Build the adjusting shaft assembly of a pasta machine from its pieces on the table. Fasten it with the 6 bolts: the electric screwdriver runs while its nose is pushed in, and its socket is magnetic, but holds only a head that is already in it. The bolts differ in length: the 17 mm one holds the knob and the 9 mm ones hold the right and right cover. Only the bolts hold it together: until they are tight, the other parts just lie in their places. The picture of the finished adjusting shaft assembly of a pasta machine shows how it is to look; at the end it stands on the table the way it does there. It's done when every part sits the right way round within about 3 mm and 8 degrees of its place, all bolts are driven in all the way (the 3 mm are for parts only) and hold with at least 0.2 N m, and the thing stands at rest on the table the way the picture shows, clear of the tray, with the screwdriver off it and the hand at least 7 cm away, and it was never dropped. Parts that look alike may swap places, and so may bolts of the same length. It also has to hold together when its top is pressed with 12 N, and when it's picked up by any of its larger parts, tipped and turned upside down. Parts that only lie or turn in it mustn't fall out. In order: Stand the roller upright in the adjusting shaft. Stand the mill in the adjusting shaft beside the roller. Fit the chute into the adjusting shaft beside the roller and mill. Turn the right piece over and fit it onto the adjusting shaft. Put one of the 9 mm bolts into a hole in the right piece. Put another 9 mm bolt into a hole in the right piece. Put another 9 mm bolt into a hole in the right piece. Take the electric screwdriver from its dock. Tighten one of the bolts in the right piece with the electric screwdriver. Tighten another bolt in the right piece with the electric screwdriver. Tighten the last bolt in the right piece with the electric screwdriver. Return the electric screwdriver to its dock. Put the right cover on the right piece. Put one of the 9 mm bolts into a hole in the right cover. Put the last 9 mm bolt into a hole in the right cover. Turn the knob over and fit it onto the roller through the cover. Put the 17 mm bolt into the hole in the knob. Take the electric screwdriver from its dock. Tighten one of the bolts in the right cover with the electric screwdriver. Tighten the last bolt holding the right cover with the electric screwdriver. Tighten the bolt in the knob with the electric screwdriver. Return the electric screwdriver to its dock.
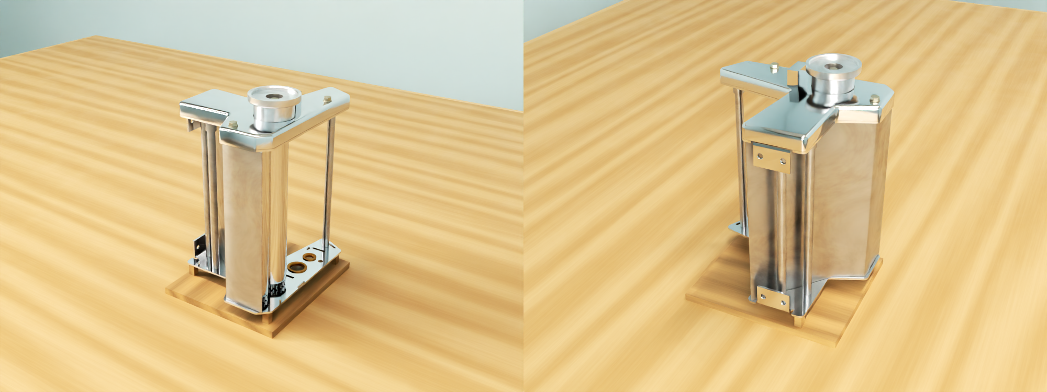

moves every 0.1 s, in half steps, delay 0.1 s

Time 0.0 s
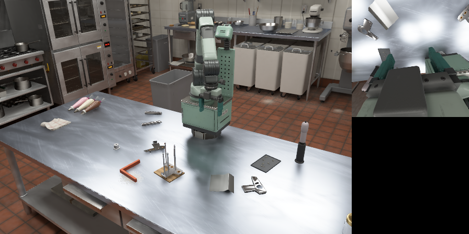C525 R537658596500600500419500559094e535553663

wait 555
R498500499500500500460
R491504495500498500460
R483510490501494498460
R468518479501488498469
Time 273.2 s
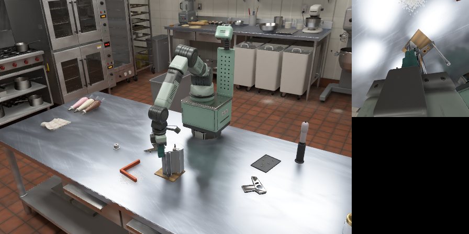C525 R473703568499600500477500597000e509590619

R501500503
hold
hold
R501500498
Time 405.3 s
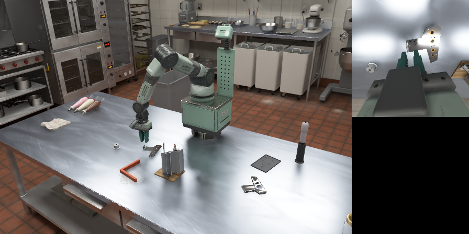C525 R445722640498600502591503458020e485592631

R523494488511502534500
R525494489514502536500
R524492491515500534500
R523490488514500536500
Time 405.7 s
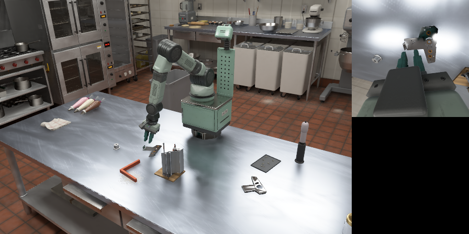C525 R450720638472596511586529459020e488585634

R523492488515502534500
R527492490515502534500
R526492492515502534500
R525492493518502533500
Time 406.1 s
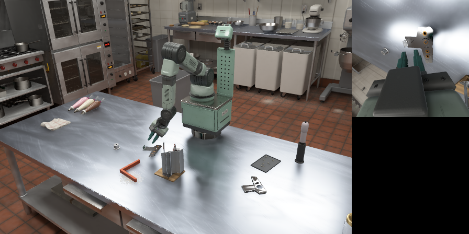C525 R456718635449584521575555463020e495588626

R525490493518502533500
R526490492518500533500
R526490492518500533500
R527490493518502533500
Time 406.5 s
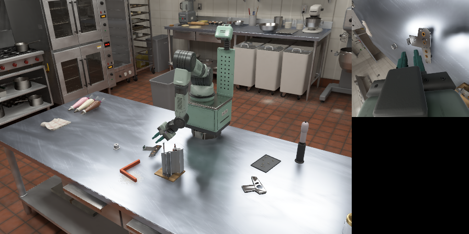C525 R461716634430565531558576471020e508596615

R525490493517502531500
R522490494517500526500
R519492495513500521500
R513496498508500514500
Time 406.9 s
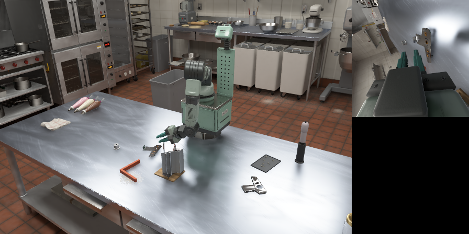C525 R467714632418543538539590482020e520607607

R505498499505500507500
R501498498
hold
hold
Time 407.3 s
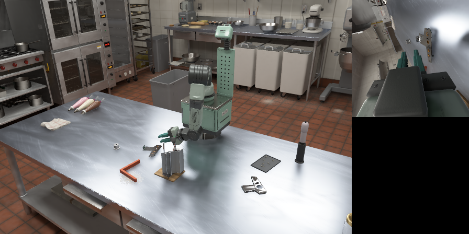C525 R468713632415536540532593485020e523611605

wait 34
R500506500
R499514502
R496528502
R494540503
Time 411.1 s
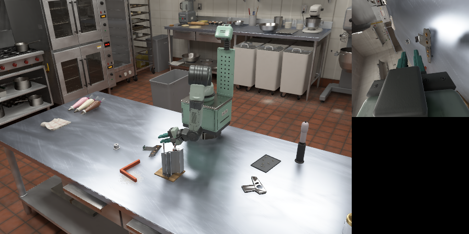C525 R468714632416536540533593485020e523612604

R494548503
R494550503
R496544502
R497534501
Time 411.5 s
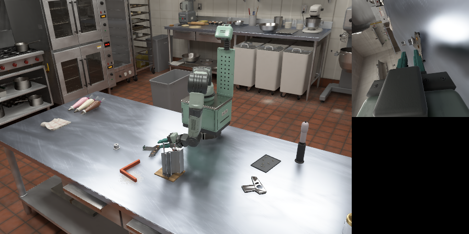C525 R467724633416536540532593485020e522622602

R497522501
R499512502
hold
hold
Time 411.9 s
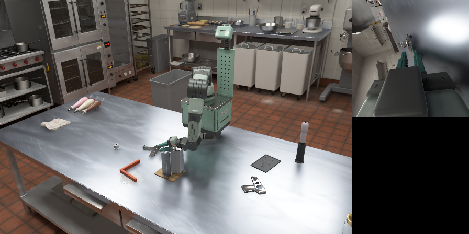C525 R466729633415536540532593485020e522627601

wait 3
R500502500
R500504500
R500506500
R500508500
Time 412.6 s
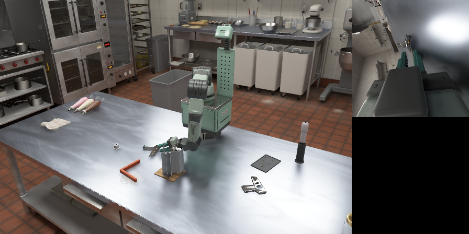C525 R466730633416536540533593485020e522628601

R501508498
R500500500
hold
R500500500
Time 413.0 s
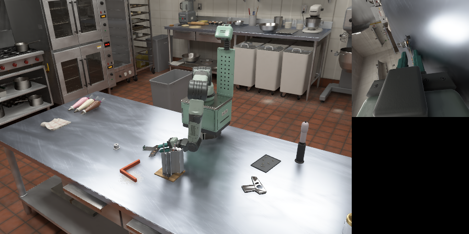C525 R466730633415535540532594485020e522629601

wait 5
R497500501
R496498502
R494498503
R492500502
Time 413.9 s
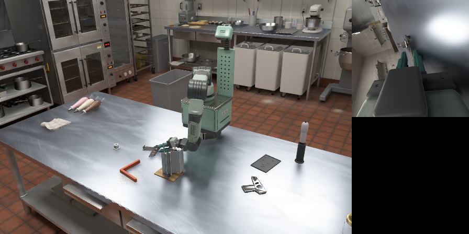C525 R466730633416536540533593485020e521628601

R491500504
R493500505
R494500503
R496500502
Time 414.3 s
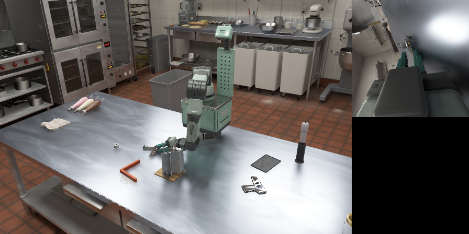C525 R464730634416536540533593485020e521628601

hold
hold
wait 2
R500500500499500502480
hold
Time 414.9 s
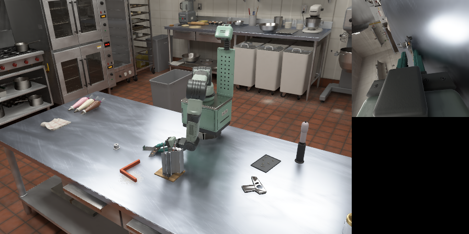C525 R464730634415536540533593485020e520629601

R500500500500500500500
hold
hold
R500500500
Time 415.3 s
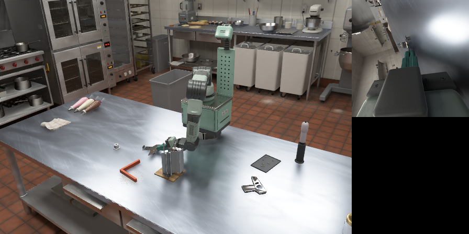C525 R464730634415535540532594485002e520629601

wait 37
R500500500
R500496500
R500490500
R500484500
R503476499
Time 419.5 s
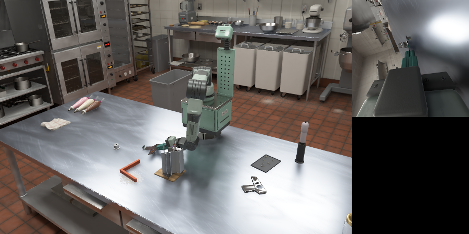C525 R464729634415535540532594485002e521628601

R503464499
R501456498
R499450497499500497500
R499452497499496495500
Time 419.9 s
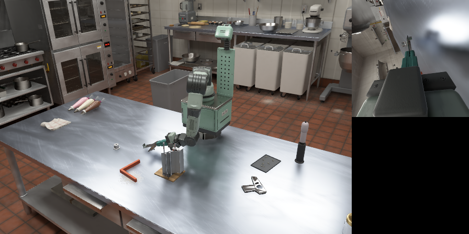C525 R464722634415536539532593485001e521620602

R498456496497492489500
R498466496494490483500
R497478494492486477500
R498486492491482472500
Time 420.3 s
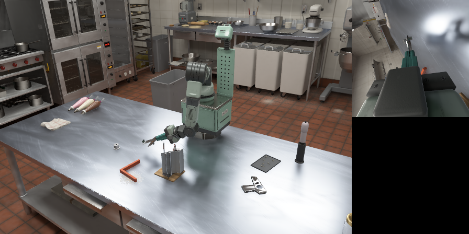C525 R464713633417544534541590484001e520606607

R499492490492482470500
R497492489492480470500
R497492489492478470500
R499492490494476471500
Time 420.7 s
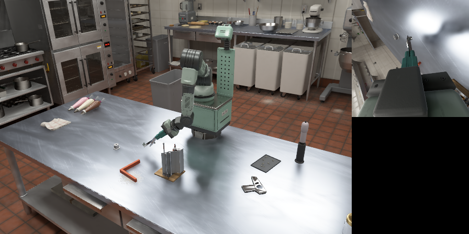C525 R463710631425564519562577486001e515592615

R499492490495476469500
R497492489496476470500
R497492489497476473500
R498492487497474473500
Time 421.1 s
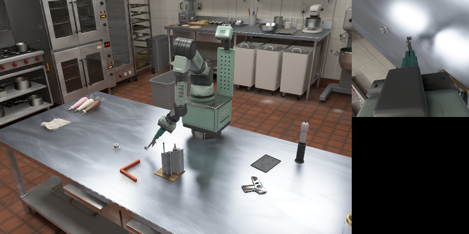C525 R463709629440580504580560496001e507581626

R498494487499474474500
R497494489502474473500
R495494488502472473500
R495494488502472476500
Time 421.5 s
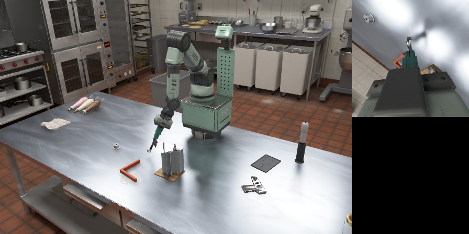C525 R462708626458590494589543513001e500574637

R495492488504472477500
R497494489505472475500
R496494491505472475500
R494494490506470478500
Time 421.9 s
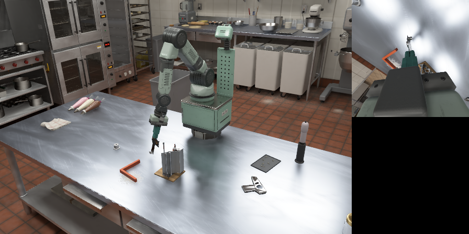C525 R462706624477597490591525534001e495572644

R494494490509470480500
R496496491510470478500
R496498491512470479500
R492498493513470482500
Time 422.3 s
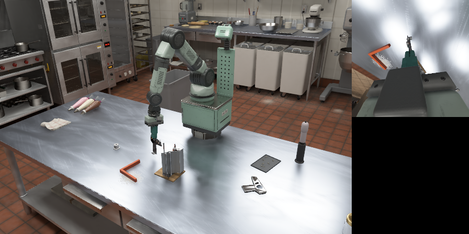C525 R461705622496600493583507555001e492573645

R492498493513470482500
R491500495515470481500
R491500495516470484500
R492498493518472485500
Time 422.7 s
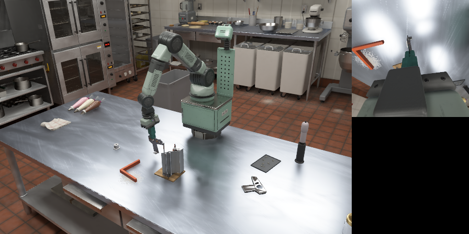C525 R459705620511599505568489572001e490578641

R492500493521472484500
R491502495521472487500
R491502495521472487500
R491500495523474488500
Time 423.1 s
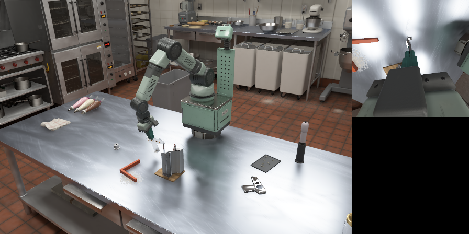C525 R457705619519596523549471582001e488585634

R489502499525476489500
R489504499527476490500
R489504499528476491500
R492504498530478492500
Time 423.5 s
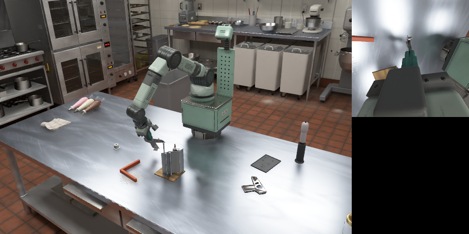C525 R455706619521588544530452582001e487594627

R491504499532480493500
R491506499533480494500
R491506499533482494500
R491508499532486496500
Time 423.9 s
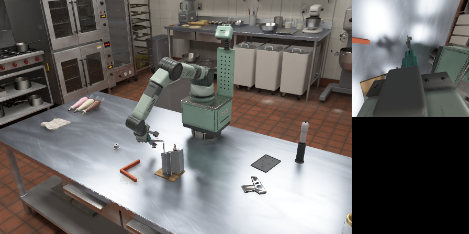C525 R453707618516573566514432572001e489608618

R492510502533488498500
R494514503531488499500
R495518501525490501500
R497524501519494499500
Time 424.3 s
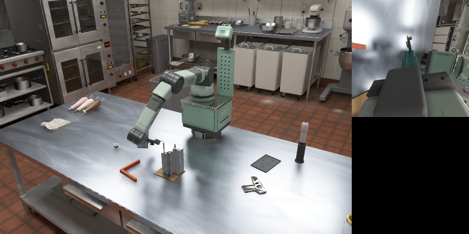C525 R451709619510555583506416555001e490623612

R498528499510498499500
R500532500
R500530500
R500526500
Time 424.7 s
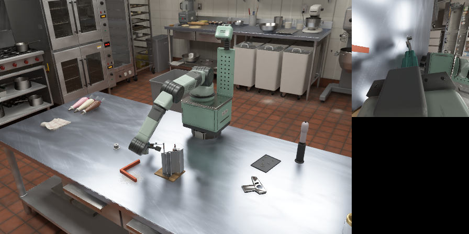C525 R451715619508547588504412547001e490634611

R500516500
R500510500
hold
R500502500
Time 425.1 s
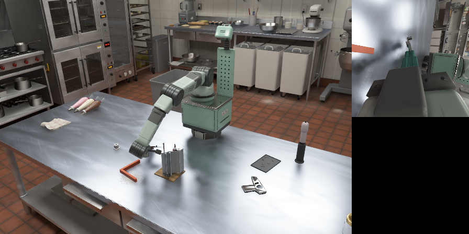C525 R451719619508547588504412547001e489637611

R500500500
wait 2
R500502500
R500504500
R500506500
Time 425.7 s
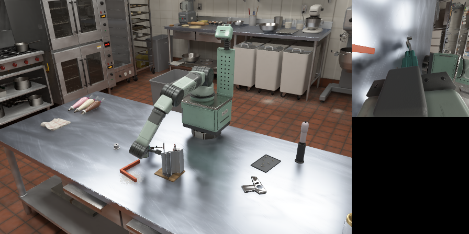C525 R451719619508547588504412547001e489638611

R500508500
R500508500
R500498500
hold
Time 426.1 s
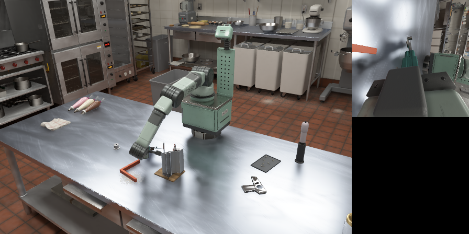C525 R451720618508547588504412547001e489639611

R500498500
hold
hold
hold
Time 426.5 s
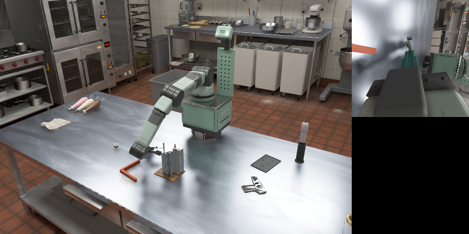C525 R451720618508547588504412547001e489639611

hold
R499500502500500500525
R499502502
R500504500
R502508501
R501512503
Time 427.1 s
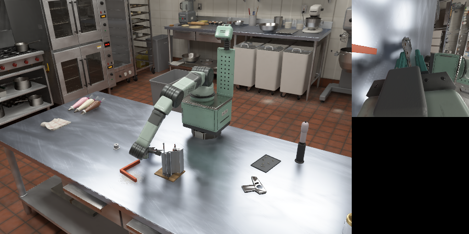C525 R451721619508547588505412547026e489639611

R501516503
R500518500497500501500
R500518500
R501518503
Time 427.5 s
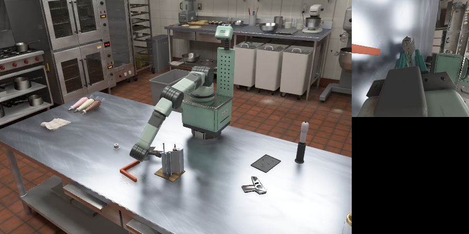C525 R451724619508548587505412548026e489641611

R501518503498498499500
R499516502
R499514502497500501500
R499512502
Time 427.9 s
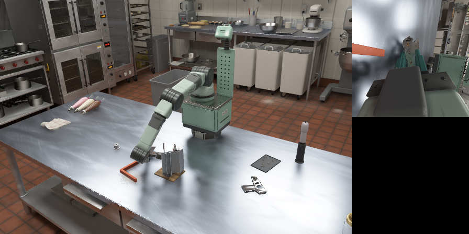C525 R451728619507549587504413549026e489644611

R500508500
R500506500
hold
hold
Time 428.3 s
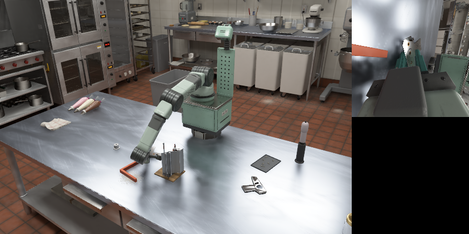C525 R451730620508550586505413550026e488645612

hold
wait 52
R499500497497500501500
R500500493496500500500
R500500488493500500500
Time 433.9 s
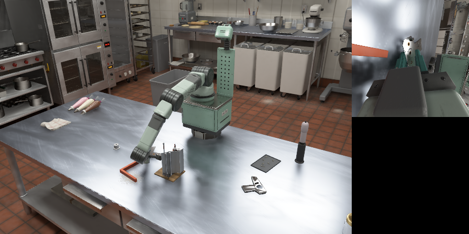C525 R451730619507551586505414551026e488645612

R499500486493500500500
R500500484490500501500
R498500483490500501500
R498496483490500501500
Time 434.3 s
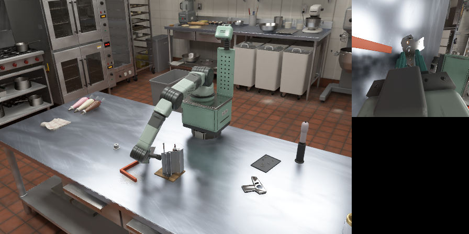C525 R451730616507557582505418556026e488643611

R499484486491500499500
R500468488493502500490
R499456495493504505500
R498452499493508508500
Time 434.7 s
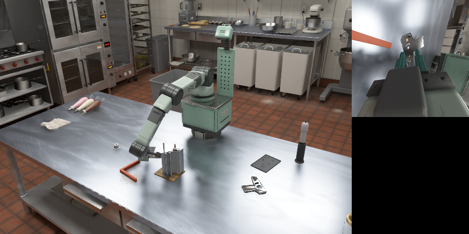C525 R451725613507561579506421561026e489637611

R496460502492514514500
R496476507490518517500
R496490507488522521500
R493496508487526523500
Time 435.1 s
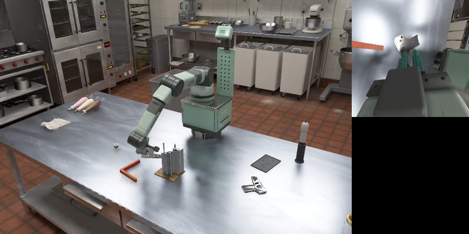C525 R450718614508568573522427565016e489625612

R493500508487526523500
R495502509487528523500
R496500507487528523500
R494500506487528523500
